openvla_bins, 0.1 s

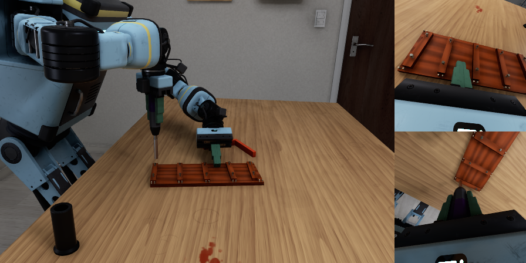R -119 -41 939, -1 95 32, 66 25 -71, 30. L 59 93 996, 6 75 -66, -100 2 -7, 0. Base. Camera 431, 1 -95 -32

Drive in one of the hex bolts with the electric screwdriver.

127 129 127 128 128 128 0 128 128 128 128 128 128 0 128 128 128
